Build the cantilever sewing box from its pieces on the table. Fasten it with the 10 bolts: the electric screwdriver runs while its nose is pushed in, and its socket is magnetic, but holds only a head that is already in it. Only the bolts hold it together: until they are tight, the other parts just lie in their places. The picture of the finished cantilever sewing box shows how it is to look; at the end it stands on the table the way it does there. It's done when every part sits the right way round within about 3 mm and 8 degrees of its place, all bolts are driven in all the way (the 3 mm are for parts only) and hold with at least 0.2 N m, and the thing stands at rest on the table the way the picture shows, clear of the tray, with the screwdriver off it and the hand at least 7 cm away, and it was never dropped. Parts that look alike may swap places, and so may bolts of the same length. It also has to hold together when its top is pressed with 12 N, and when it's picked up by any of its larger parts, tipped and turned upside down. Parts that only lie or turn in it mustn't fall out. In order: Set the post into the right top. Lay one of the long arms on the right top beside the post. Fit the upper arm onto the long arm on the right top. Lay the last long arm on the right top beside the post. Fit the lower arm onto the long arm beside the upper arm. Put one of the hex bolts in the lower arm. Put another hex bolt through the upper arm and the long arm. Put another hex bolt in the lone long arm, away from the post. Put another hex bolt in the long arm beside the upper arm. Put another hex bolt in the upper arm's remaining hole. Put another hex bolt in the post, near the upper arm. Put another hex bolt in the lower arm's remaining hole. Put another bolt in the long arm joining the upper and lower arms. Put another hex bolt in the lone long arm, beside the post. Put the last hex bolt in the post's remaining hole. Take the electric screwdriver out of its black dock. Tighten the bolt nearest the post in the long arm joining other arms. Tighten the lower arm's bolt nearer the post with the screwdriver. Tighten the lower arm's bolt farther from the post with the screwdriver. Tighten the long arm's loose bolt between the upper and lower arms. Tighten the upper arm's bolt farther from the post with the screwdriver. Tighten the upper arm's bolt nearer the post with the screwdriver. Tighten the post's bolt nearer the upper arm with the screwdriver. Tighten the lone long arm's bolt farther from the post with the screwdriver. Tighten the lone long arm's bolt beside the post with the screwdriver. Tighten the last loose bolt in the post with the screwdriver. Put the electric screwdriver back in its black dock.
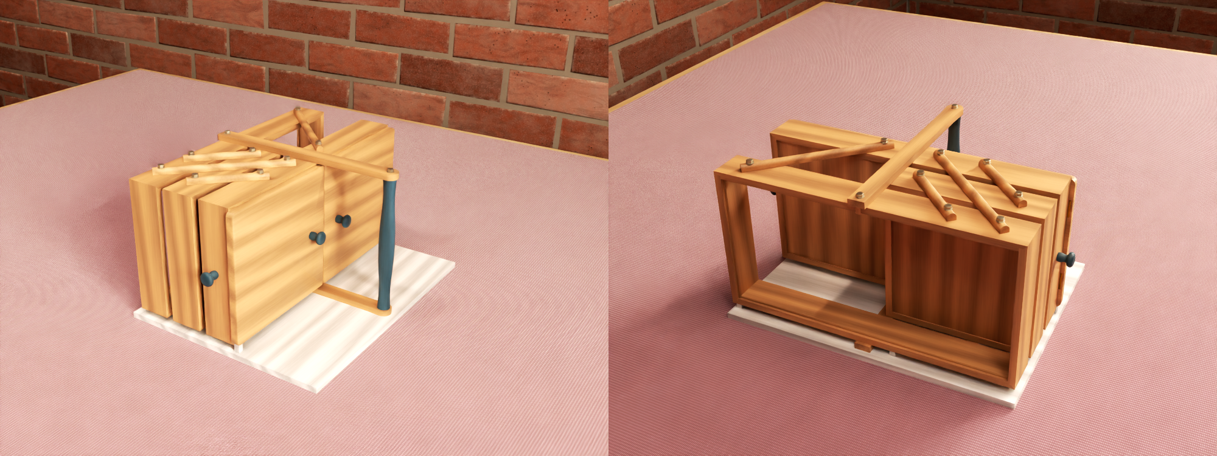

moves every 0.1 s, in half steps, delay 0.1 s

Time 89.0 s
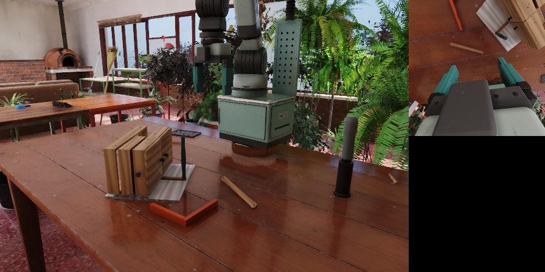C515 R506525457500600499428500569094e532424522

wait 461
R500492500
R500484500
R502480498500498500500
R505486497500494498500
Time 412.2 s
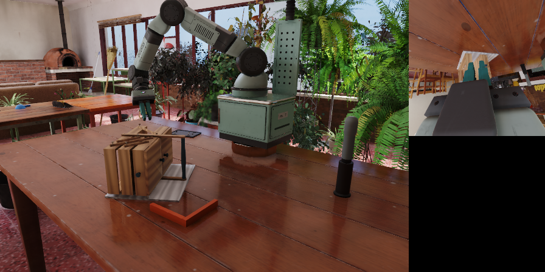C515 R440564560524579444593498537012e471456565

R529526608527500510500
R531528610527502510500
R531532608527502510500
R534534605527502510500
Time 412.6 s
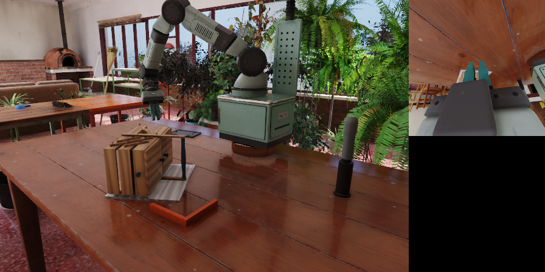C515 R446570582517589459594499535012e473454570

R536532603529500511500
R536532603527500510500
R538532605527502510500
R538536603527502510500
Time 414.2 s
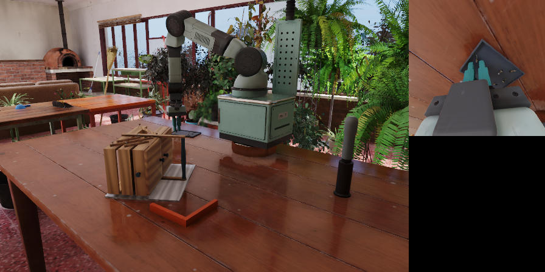C515 R464596631500600500594500533012e474464597

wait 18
R504502501
R508506501
R506508501
R502508500
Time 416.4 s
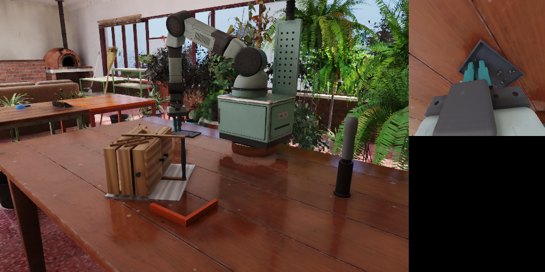C515 R465597631500600500594500533012e475464598

R498506500
R500506500
R500504500
hold
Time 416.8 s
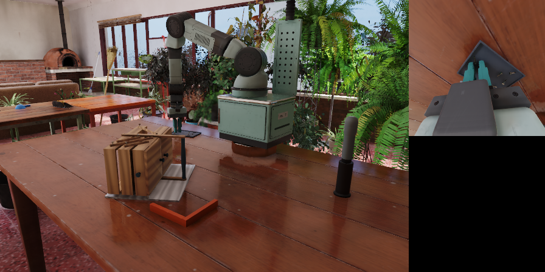C515 R465598631500600500594500533012e474465599

R500502502500500500488
hold
R500500500
hold
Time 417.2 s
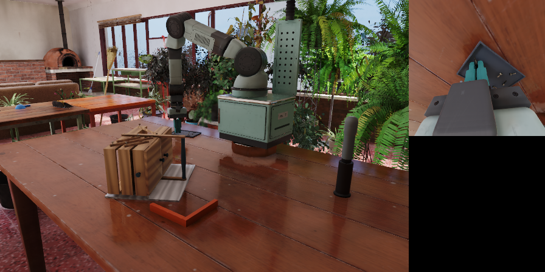C515 R465599632500600500594500533007e474466599

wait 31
R500498500
R500488500
R497472495
R491454482496500499500
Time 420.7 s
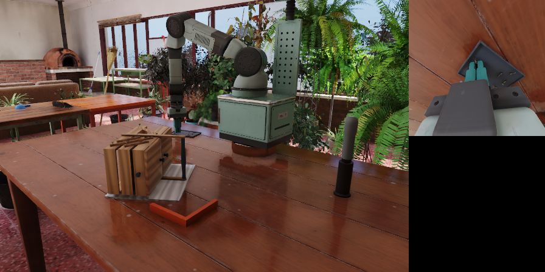C515 R465597631500600500594500533006e475465598

R483440465490500496500
R473438439483498491500
R465444415480498489500
R461450401476498488500e487484429
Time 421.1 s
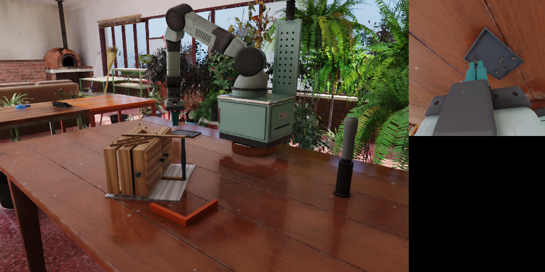C515 R462587624503600494594500534006e475458589

R462456399474500488500
R462460395472498487500
R464462397472498487500
R466464397472498487500
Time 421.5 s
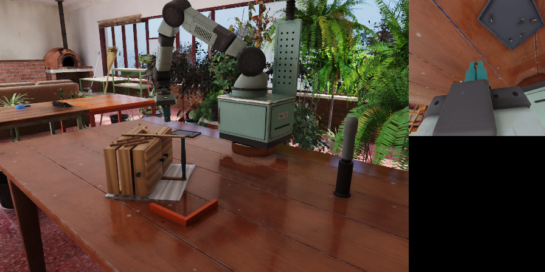C515 R454577603511597476594497535006e473455576

R467464393472500487500
R467466389472500487500
R467466391471500489500
R467468391471498489500
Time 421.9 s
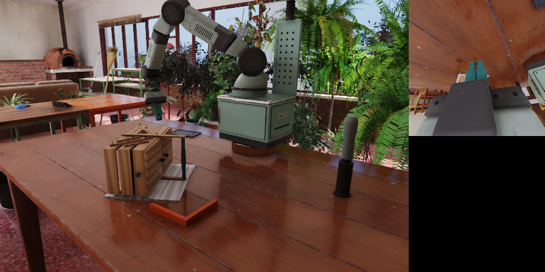C515 R447570581520589459593496536006e472454570

R467468389471498489500
R471468390474498488500
R473468390474500488500
R476470387474500488500
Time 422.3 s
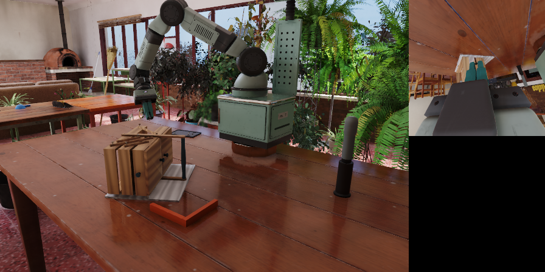C515 R441563559528578443592495538006e471456566

R478472387473500490500
R480472387473500490500
R480472387473500490500
R484476388475500490500
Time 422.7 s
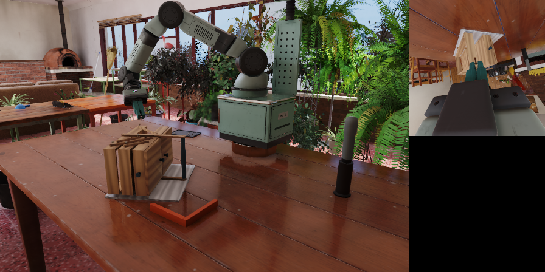C515 R437557536534563430592495540006e469459561

R488476387475500490500
R490478387477500490500
R492478389477500490500
R492478387477500492500
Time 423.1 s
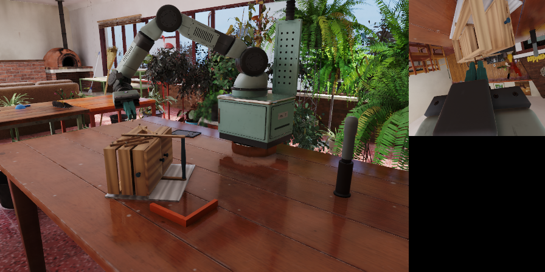C515 R434552513538548421591495541006e467464556

R494480388477500492500e490530462
R498482386477500490500
R502486385477500490500
R505490391479502493500
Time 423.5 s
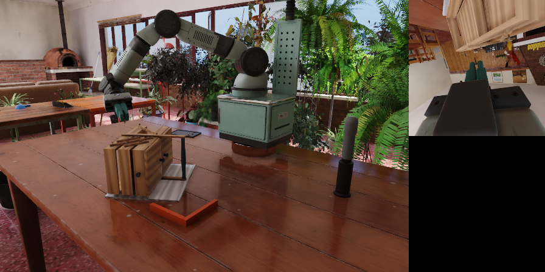C515 R433548490542532415590495543006e465471549

R508494398481502493500
R507502416485502493500
R509512433489500494500
R505524456492500497500
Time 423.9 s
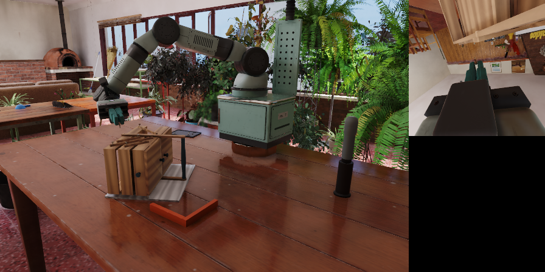C515 R435547471543520412590496543006e463478542

R503530480
R501526494
R500516498
R500508500
